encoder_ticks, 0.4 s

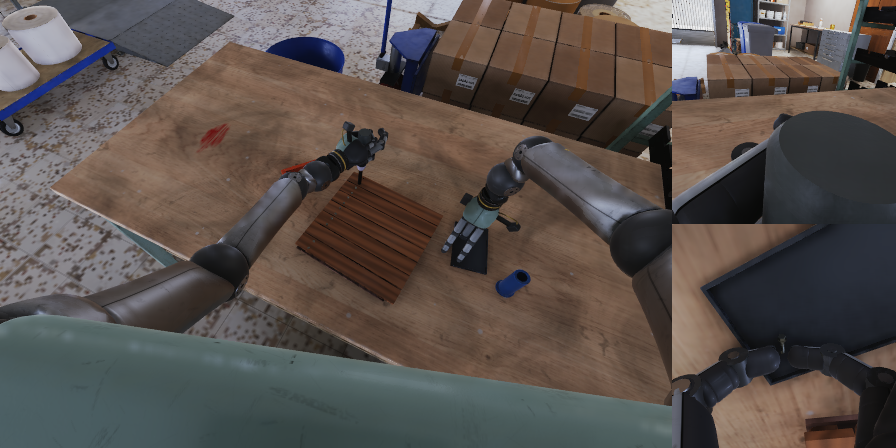R joints 60 31 -78 49 -70 -16 -48, 603 -310 12, 0 1 -100, -87 49 0, 5, tips 0 -12 129, 23 102 130, 0 10 130, -23 102 129. L joints 32 1 -21 48 -23 17 98, 782 -26 191, 76 -64 2, -64 -76 3, 0, tips 0 2 139, 23 31 53, 0 17 77, -23 34 48. Torso joints 818. Base. Camera 122 8 769, 51 7 -86, 14 -99 0
2734,2395,1165,2601,1252,1864,1501,5,0,-12,129,23,102,130,0,10,130,-23,102,129,2413,2063,1814,2595,1783,2241,3160,0,0,2,139,23,31,53,0,17,77,-23,34,48,818,0,0,2048

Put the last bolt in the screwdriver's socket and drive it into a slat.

2731,2386,1161,2581,1262,1868,1491,5,0,-13,129,23,103,129,0,10,130,-23,102,129,2418,2060,1811,2570,1784,2271,3152,0,0,-13,131,20,-10,21,2,-12,20,-20,-12,19,817,0,0,2048
